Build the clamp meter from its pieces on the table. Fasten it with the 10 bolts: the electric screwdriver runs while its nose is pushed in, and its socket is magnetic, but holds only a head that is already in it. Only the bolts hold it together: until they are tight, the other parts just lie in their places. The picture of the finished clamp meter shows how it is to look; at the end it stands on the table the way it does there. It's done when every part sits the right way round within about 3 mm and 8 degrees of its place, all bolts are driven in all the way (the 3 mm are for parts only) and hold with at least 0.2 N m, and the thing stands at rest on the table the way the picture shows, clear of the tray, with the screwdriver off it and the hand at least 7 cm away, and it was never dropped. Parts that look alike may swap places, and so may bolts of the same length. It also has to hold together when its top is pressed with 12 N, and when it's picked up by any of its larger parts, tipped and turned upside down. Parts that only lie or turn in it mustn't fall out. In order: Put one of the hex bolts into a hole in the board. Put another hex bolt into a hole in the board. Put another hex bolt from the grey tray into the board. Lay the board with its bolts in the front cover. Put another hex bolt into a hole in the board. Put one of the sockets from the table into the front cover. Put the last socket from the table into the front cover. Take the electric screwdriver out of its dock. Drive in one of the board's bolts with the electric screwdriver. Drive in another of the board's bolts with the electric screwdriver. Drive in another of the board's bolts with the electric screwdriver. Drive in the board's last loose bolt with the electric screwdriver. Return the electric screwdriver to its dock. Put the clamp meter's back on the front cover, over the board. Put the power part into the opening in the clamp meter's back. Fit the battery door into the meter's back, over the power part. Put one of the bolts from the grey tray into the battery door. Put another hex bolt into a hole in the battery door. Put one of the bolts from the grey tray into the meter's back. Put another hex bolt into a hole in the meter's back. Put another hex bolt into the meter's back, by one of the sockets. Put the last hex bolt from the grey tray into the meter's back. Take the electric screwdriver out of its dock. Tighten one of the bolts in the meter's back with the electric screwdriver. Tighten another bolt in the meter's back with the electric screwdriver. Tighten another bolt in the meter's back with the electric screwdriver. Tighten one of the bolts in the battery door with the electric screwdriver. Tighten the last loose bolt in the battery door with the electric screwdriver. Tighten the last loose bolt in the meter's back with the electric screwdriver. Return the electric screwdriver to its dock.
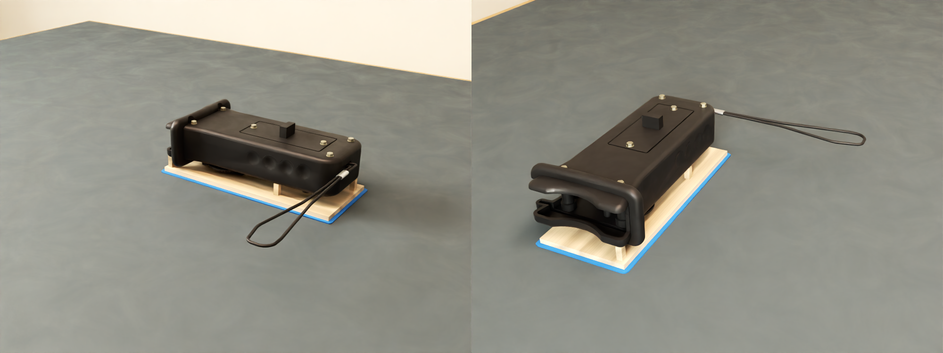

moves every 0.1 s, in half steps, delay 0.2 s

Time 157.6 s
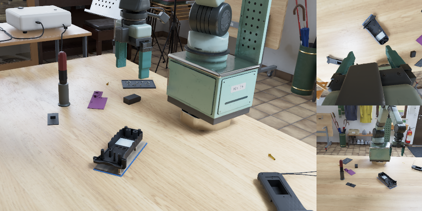C523 R490587503500600501436500577094e527484561

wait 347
R498498505500502500500
R494496514500506500500
R486494527500510500500
R477492540500516500500
R470488557500524500500
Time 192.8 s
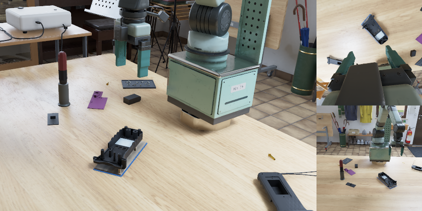C523 R488586507500600501439500580094e527483563

R468480576500530500500
R465476588500532500497
R461472594500534500500
R461474599502536499496
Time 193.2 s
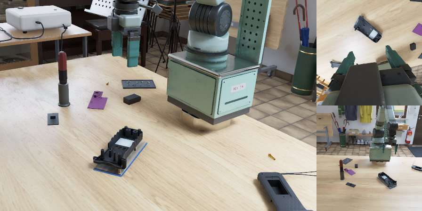C523 R481582522500600500457500590094e529480571

R466476601502536499500
R471482601500536500500
R474488603500538500500
R480494605500538500500
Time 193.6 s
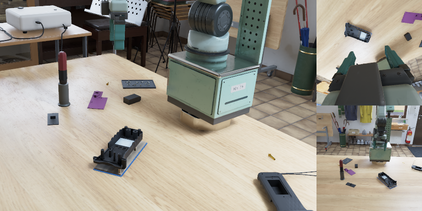C523 R474577544501600500483500599090e533477581

R485496607503536501500
R490498607503536501500
R490498607500538500500
R492498608500538500500
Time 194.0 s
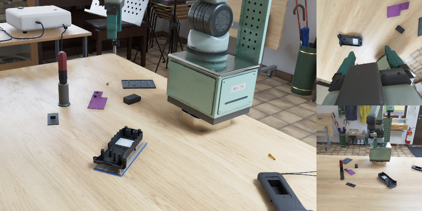C523 R471576567501600500511500599090e537475589

R495500609502538499500
R499502609502536499500
R502498610502536499500
R505494611500538500500
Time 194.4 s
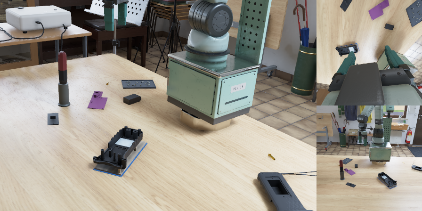C523 R470576590501600500538500592090e539475594

R508496605501538502500
R512502608503538501500
R515508604502538499500
R517518599502536499500
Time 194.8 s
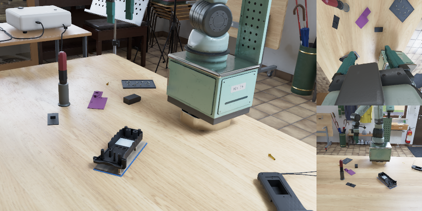C523 R473576616501600500566500575090e540474597

R519530591500534500500
R523544589500534500500
R523556580502530499500
R521570572502526499500
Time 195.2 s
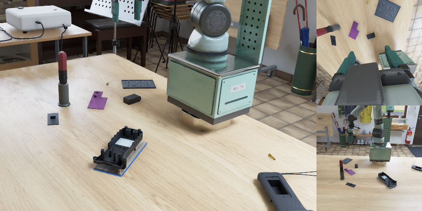C523 R476582634501600499581500558090e532476599

R519582562500524500500
R518586551501522502500
R517590545503520501500
R520594546502520499500
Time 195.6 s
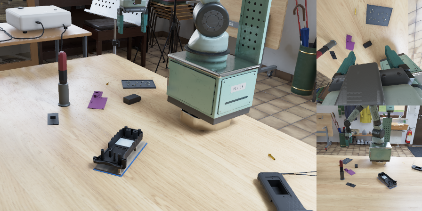C523 R481599648501600499591500542090e515481603

R520596546500520500500
R517590545501518502500
R521590543500516500500
R520576537500514500500
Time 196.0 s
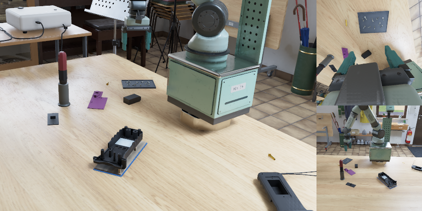C523 R485620658501600499596500528090e500492617

R517566530501512502500
R510548522501510502500
R507532514
R502518508500504500500
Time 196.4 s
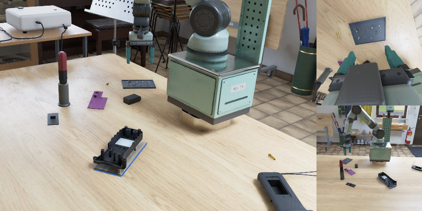C523 R489635665500600499598500519090e495502632

R500508504
hold
hold
hold
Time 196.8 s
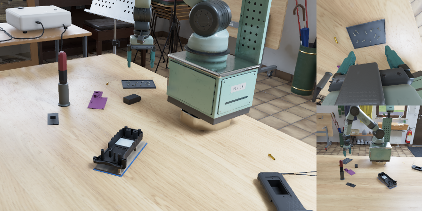C523 R489637665500600499598500517090e495503634

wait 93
R500500500502500499503
R499500503504500500500
R498500505507500501486
R498500505510500502500
R499500507512500503462
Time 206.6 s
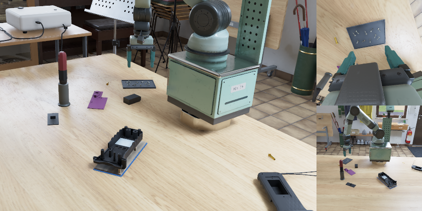C523 R489637666500600501598499517093e495503634

R499500507512500503500
R499498507514500502460
R500498509515500504472
R498496510517502503471
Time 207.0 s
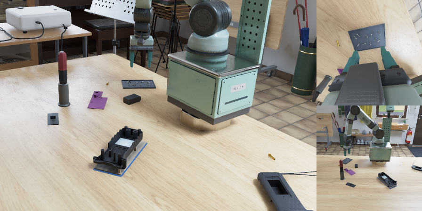C523 R488637667499599510598500517052e497502634

R499494512521508503500
R500494513527514505493
R500494518533522504500
R501496520537530502500
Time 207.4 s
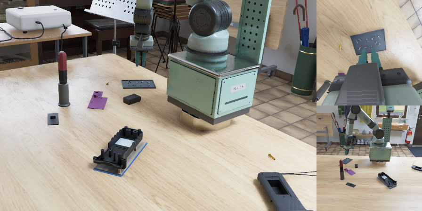C523 R488636670497596527599500512010e501500638

R502498519539540499500e452526479
R507502519540546496500
R509512518539548492500
R510522517535550490500
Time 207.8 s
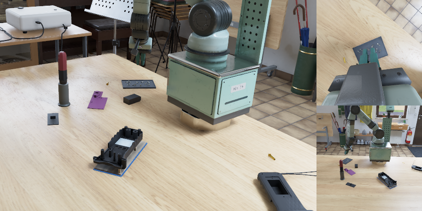C523 R489635674509585553599500483010e493506634

R509538514532548489500
R509550509529542486500
R507558505523534487500e448598507
R506558504517524490500
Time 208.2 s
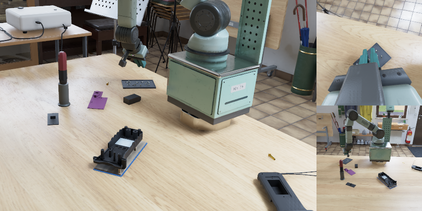C523 R491642677533570563588500453010e477523630

R506548504510516493500
R503536501505510497500
R501522502
R500512500
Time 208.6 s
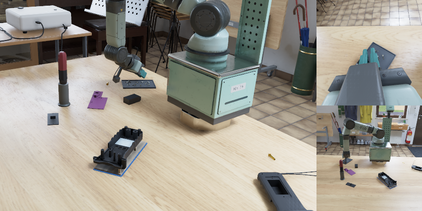C523 R492653678549560563579500438010e471538632

hold
R500502500
hold
hold
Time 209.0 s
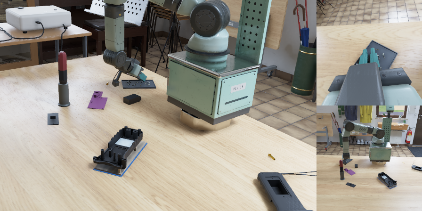C523 R492655678549560563579500438010e470540632

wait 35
R500504500
R500508500
R499510498
R499508498
hold
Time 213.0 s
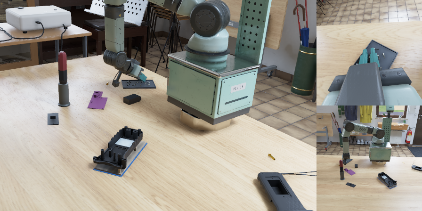C523 R492656678549560563579500438010e470541632

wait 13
R500500500500500500490
hold
hold
hold
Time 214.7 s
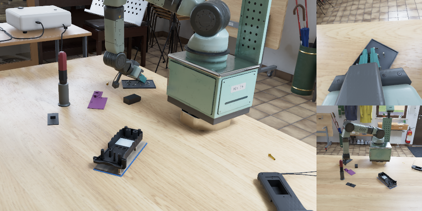C523 R492657678549560563579500438010e470541632

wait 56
R500498500
R500496500
R500490500
R498486501
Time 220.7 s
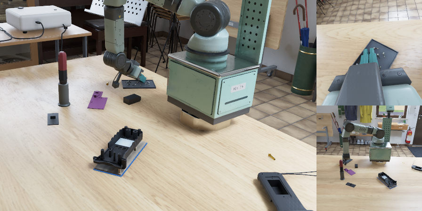C523 R492656678549560563579500438006e470541632

R496482500500498500500
R495476498498496501500
R486468494496488506500
R475460490494482512500
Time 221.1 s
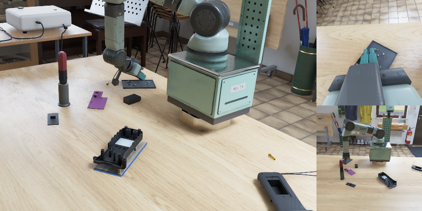C523 R491652677547561564580500440006e471537631

R464456486492472515500
R455456484487466520500
R445458478484458521500
R438460472480452523500
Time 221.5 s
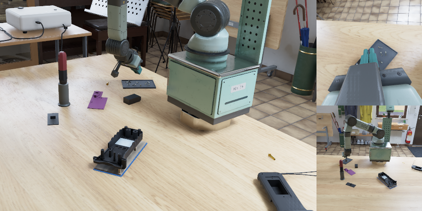C523 R484644675528569567589506456006e475523626

R432468466479448521500
R433480462480448519500
R433488459484446517500
R434494454485444516500e537482544
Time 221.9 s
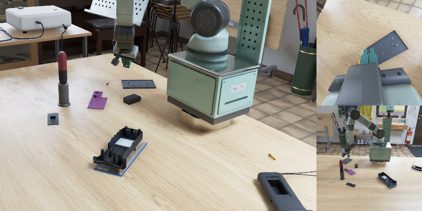C523 R470637668493580560598517489006e484510625

R436498451485446514500
R440500449483452510500
R447502450479462503500
R454506451474472497500
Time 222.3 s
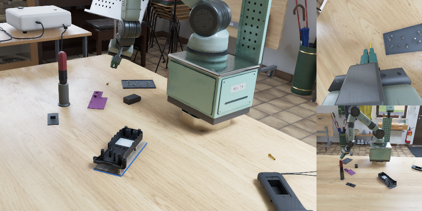C523 R457636657465584542593527525006e491507633

R462512454469482486500
R469516455465492477500
R476520456463500469500
R479524457460506464500
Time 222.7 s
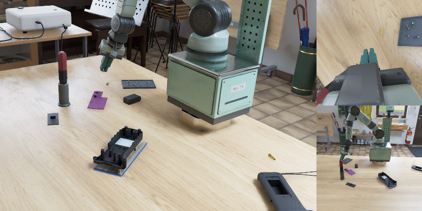C523 R448639646471595513592524531006e492506633

R484526457462506463500
R486528458467506463500
R492530464473506467500
R496530473478506473500
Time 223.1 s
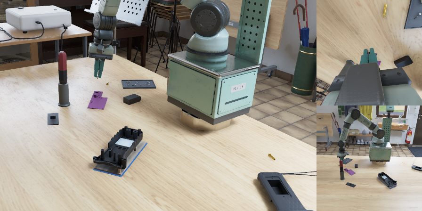C523 R445644638495599490597507523006e479514621

R498528481484504481500
R499522489490502489500
R499516494
R499512498497500499500
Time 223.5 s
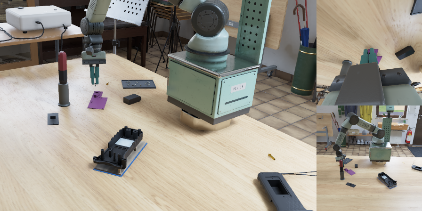C523 R444650634510597478598495520006e473523621

R500508500
hold
hold
hold
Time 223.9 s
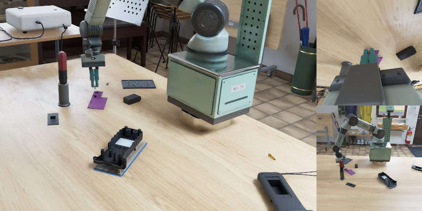C523 R444651634510597477598495520006e473525621

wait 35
R501504497
R501510493
R502512490
R501506493
hold
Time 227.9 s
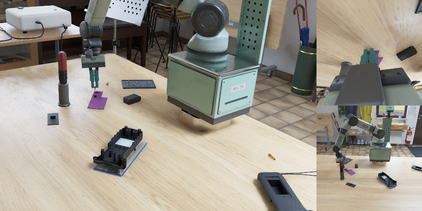C523 R444653632510597477598495520006e472525621

R500500500
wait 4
R500502500
hold
hold
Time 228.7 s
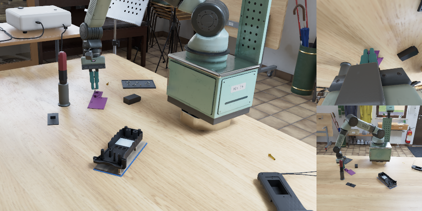C523 R444653632510597477598495520006e472526621

hold
hold
R500502500
hold
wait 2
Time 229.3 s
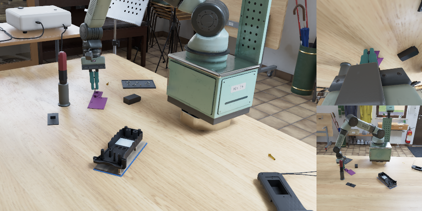C523 R444653632510597477598495520006e472526621

R501500502
R501502502
R499502503
R500502500
hold
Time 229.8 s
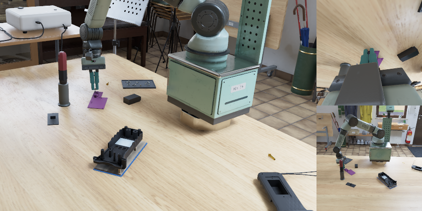C523 R444654632510597477598495520006e472526621

hold
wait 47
R498498501
hold
R500498500
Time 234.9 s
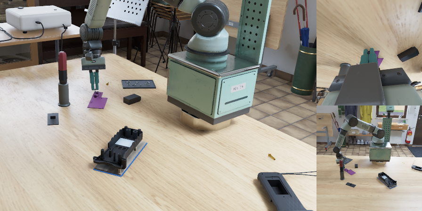C523 R444654632510597477598495520006e472526621

hold
hold
hold
R499502498
